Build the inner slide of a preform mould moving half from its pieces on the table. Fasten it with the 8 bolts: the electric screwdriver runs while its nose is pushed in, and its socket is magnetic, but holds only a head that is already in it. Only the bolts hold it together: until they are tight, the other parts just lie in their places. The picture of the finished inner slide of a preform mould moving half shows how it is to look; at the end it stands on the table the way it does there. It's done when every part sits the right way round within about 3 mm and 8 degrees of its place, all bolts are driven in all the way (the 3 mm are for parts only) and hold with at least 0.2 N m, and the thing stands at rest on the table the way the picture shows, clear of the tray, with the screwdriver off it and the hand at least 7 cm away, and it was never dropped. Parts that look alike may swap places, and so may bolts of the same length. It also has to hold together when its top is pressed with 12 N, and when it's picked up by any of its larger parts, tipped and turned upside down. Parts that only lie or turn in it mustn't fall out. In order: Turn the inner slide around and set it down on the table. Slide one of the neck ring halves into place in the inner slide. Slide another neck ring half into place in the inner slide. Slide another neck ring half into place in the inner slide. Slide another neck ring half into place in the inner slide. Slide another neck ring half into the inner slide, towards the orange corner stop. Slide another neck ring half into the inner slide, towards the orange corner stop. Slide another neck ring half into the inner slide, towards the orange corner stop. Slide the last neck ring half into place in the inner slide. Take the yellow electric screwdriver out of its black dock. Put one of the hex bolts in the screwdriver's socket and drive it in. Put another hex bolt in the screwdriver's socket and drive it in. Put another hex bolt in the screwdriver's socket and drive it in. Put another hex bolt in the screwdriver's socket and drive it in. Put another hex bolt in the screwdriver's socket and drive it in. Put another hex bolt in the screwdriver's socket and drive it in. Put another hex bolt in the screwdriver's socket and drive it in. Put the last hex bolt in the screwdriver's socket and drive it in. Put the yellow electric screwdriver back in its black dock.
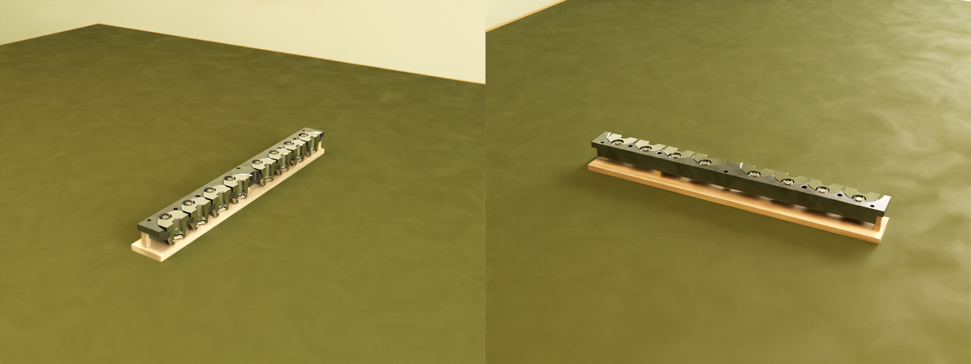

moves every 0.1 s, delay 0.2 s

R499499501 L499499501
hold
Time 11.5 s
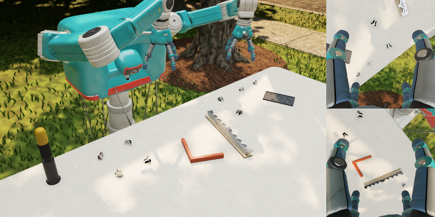C532 R498603499501600499579500561126t500427623i572500623m500572623r428500623e455569445 L585613546500600500421500439126t500573623i573500623m500427623r427500623e580582615

L500498500
R500498500 L500498500
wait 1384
R499497501 L499496501
R499491501 L499491501e500493501
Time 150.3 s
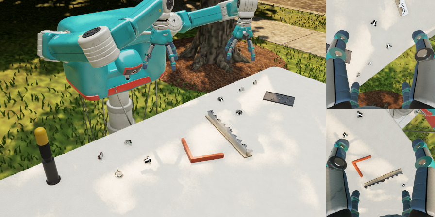C532 R498602499501600500579500561126t500427623i572500623m500572623r428500623e455569445 L585613546500600500421500439126t500573623i573500623m500427623r427500623e581583615

R499483501 L500483501e499484501
R499476501 L499476501e499477501
R499472501 L499472501e500474500
R500468500 L500468500e500471500
R500469500e502477501 L499469500e500470500
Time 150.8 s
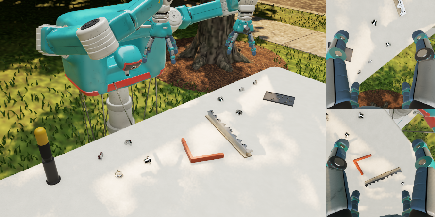C532 R498593499501600500579500561126t500427623i572500623m500572623r428500623e454560445 L585603546500600500421500439126t500573623i573500623m500427623r427500623e580574615

R500471500e503479500 L499470501e501472500
R499475501e503481500 L500475501e501476501
R499481501 L500481500e502482500
R500489501 L500489500
hold
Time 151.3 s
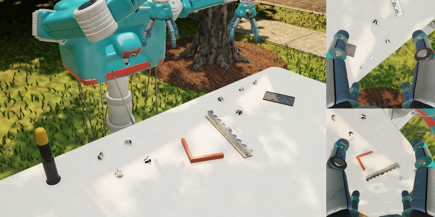C532 R498579499501600500579500561126t500427623i572500623m500572623r428500623e454549446 L585590546500600500421500439126t500573623i573500623m500427623r427500623e580560615

hold
hold
hold
L499498501
hold
hold
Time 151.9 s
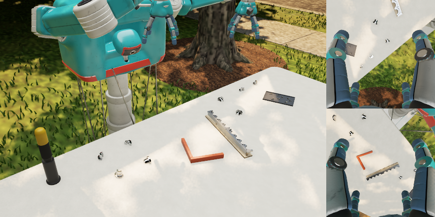C532 R498579499501600500579500561126t500427623i572500623m500572623r428500623e454548446 L585589546500600500421500439126t500573623i573500623m500427623r427500623e580560615

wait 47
R499499500 L499499500t500499500i499500500m500501500r501500500
R496504497e494497495 L498503497500502500500t500495502i493500503m500507503r507500503e501499498
R492510493e487493490 L497510492500505500500t500490503i485500504m500515504r515500504e502499496
R487517487e480493484 L494518484500509500500t500481504i472500505m500528505r528500505e504502490
R483524482e477502480 L492524478500513500500t500481503i471500503m500529503r529500503
R481529478 L491530474499515500500t500478501i467500499m500533499r533500499
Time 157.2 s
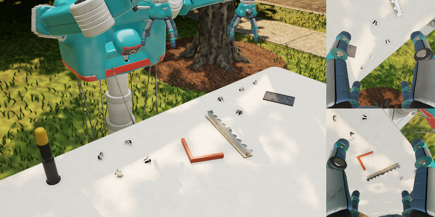C532 R496582496501600499579500561126t500427623i572500623m500572623r428500623e449546442 L584593544500600500418500443117t500566625i564500626m500436626r436500626e581560612

R480532477 L490534472499516500500t500485499i478500497m500522497r522500497
R479533477 L490536471500517500500t500486496i480500493m500520493r520500493
R478534477 L490535471500517499500t500503496i514500496m500486496r486500496
R478535476 L490534470500517500500t500515497i527500498m500473498r473500498
R477536476 L490534470499517500500t500500499i508500500m500492500r492500500
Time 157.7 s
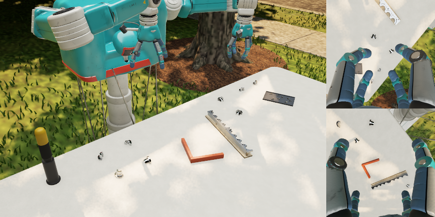C532 R486600484501600500579500561126t500427623i572500623m500572623r428500623e436557430 L579611529500600500405500469052t500539625i526500624m500474624r474500624e586574598

R477535476 L489535470499517500500t500496499i503500499m500497499r497500499
R477534477 L489535471500517500500t500502499i506500499m500494499r494500499
R477533477 L489535471500517500500t500508499
R477534477 L489536471499517499500t500502500i504500500m500496500r496500500
R476535478 L489536470499517499500t500501500i502500500m500498500r498500500
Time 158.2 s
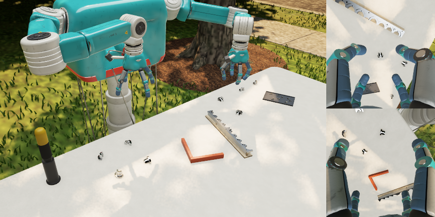C532 R474620471501600500579500561126t500427623i572500623m500572623r428500623e418570422 L574631512499600501400499501077t500546623i544500623m500456623r456500623e585587582

R476534478 L489535470499517500500t500496500i497500500m500503500r503500500
R478532477 L490533473499516500500t500494500i492500500m500508500r508500500
R480529478 L491531477500514500500t500488499i483500498m500517498r517500498
R483525482 L493527483500510500500t500481497i473500494m500527494r527500494
R485522486e480505501 L494523490499507500500t500502500i503500500m500497500r497500500
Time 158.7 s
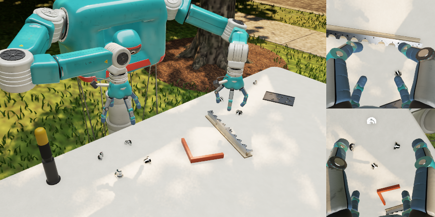C532 R461640457501600500579500562126t500427623i572500623m500572623r428500623e399579421 L568653496500600500406499534071t500543623i542500623m500458623r458500623e580597567

R488518489 L497520496t500508501
R490514492 L499517499
R493509494 L499512500
R495505496 L499507501
R498502498
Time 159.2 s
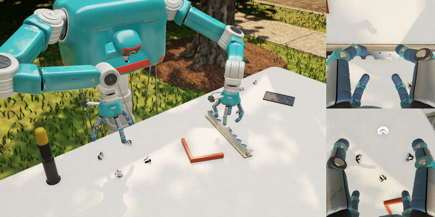C532 R455650451500600500579500562126t500427623i572500623m500572623r428500623e391581421 L567663492500600500408500540073t500544623i543500623m500457623r457500623e577603564

L500499501
hold
L500498501500501499500
hold
L499498500500500500500
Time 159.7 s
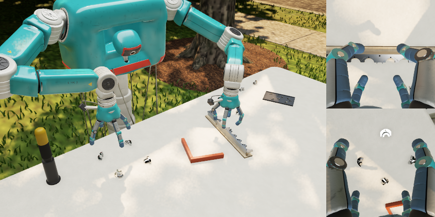C532 R454651450501600500579500562126t500427623i572500623m500572623r428500623e390582422 L567665493500600500408500540076t500545623i544500623m500456623r456500623e577603564

hold
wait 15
L501500501t500498500i498500500m500502500r502500500
L503506502t500490498i486500498m500514498r514500498
L505513503t500483497i476500495m500524495r524500495
L506516502t500475493i466500488m500534488r534500488
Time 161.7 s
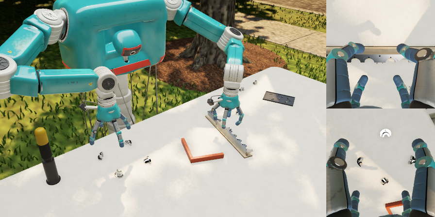C532 R454651450501600500579500562126t500427623i572500623m500572623r428500623e390582422 L567666493500600500409500540071t500542623i542500623m500458623r458500623e577603564

L505516501t500480495i474500491m500526491r526500491
L503516500t500507503i511500504m500489504r489500504
L501514500t500514505i520500508m500480508r480500508
L501509500
L501508501t500505501i518500506
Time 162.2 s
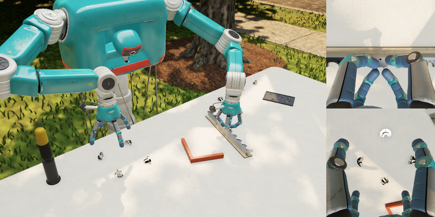C532 R454651451501600500579500562126t500427623i572500623m500572623r428500623e390582422 L569675493500600500409500540031t500525621i518500618m500481618r481500618e575607563

Li521500507
Lt500496500i509500507m500504500r504500500
Li507500507
Lt500495500
Lt500495500i506500507m500504500r504500500
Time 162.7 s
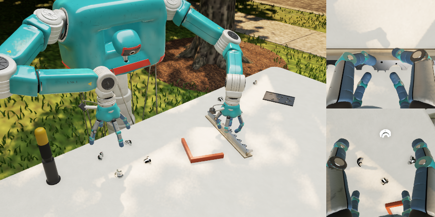C532 R454651451501600499579500562126t500427623i572500623m500572623r428500623e390582422 L569676493500600498409500541052t500533623i518500616m500467623r467500623e575607564

Lt500496500m500504500r504500500
Lt500495500i506500506m500504500r504500500
L502507504t500496500i506500506m500504500r504500500
Lt500496500m500504500r504500500
Lt500496500m500504500r504500500
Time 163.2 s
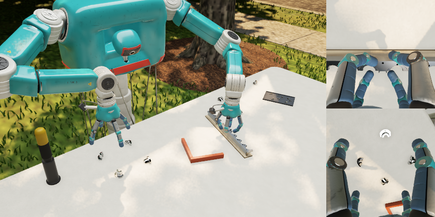C532 R454651451501600500579500562126t500427623i572500623m500572623r428500623e390582422 L569675492500600498409500541039t500526623i516500617m500473623r473500623e575607563

Lt500496500i506500506m500504500r505500500
Lt500496500m500504500r505500500
Lt500501500m500504500r506500500
Lt500501500i510500506m500504501
Lm500504500r507500499
